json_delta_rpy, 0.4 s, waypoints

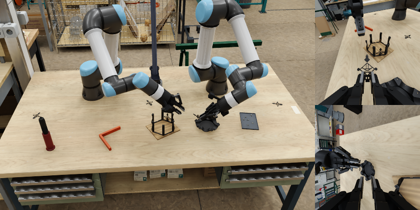R 510 101 199, 0 71 -70, 9 -70 -71, 18. L 514 236 149, -3 -78 -62, -98 14 -12, 13. Camera 1720 -79 1168, -79 4 -61, 6 100 -1

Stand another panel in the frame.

{"right": {"position": {"x": 10.4, "y": 19.9, "z": -9.2}, "rotation": {"roll": 4.9, "pitch": 3.9, "yaw": -3.1}}, "left": {"position": {"x": 6.8, "y": -33.8, "z": 6.6}, "rotation": {"roll": -4.8, "pitch": 7.0, "yaw": 6.1}, "grip": 0.12}}
